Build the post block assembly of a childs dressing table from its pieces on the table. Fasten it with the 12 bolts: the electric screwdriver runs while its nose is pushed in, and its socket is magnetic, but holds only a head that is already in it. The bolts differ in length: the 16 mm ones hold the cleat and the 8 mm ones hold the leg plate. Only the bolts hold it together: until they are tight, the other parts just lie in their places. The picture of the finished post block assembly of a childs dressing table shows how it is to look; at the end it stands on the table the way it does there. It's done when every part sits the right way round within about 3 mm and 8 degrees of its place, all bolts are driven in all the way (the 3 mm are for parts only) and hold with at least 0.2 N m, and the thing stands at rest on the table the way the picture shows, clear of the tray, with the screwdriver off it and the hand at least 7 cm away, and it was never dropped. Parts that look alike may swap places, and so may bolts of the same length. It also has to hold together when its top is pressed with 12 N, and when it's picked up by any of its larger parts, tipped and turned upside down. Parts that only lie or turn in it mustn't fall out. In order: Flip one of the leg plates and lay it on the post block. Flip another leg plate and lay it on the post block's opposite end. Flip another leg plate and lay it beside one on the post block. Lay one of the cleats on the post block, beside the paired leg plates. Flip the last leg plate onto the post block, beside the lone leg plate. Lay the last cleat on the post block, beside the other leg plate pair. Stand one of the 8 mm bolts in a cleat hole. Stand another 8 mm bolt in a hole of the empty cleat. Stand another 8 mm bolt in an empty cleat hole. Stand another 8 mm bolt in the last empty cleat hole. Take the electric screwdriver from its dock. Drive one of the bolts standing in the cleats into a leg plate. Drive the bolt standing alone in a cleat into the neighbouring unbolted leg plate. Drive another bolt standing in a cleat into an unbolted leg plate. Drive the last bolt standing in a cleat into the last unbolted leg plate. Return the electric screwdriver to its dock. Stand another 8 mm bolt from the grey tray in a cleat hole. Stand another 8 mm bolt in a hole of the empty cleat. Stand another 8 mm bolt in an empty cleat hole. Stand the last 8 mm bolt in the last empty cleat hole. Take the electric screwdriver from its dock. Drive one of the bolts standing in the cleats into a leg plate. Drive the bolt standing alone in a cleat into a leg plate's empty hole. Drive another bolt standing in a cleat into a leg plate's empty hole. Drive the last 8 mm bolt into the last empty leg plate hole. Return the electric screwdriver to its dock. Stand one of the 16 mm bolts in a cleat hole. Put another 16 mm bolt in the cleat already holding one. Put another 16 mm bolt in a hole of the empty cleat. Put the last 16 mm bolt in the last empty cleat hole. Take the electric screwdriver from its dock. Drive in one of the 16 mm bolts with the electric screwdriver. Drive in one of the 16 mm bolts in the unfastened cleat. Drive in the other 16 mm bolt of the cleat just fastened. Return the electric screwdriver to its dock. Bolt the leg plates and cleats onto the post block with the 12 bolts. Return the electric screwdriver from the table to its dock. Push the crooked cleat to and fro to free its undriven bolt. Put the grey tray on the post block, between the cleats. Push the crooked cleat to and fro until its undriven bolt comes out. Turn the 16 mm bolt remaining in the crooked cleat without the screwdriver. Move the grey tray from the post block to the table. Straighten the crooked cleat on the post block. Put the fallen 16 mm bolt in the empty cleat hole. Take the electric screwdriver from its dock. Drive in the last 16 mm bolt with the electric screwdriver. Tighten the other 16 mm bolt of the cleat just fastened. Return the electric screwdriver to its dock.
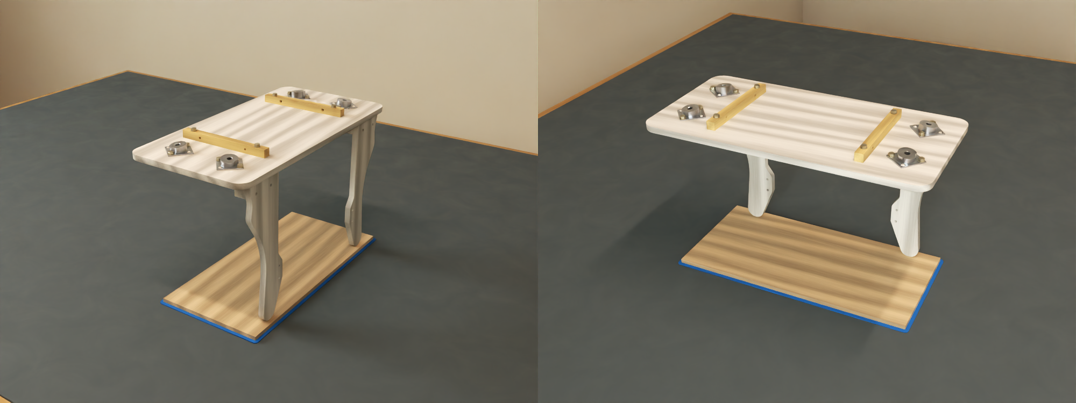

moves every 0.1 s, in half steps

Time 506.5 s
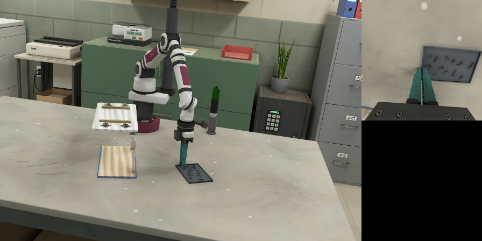C519 R515665607501600498535497406003

R482502536
R487502530
R491502522
R494502515
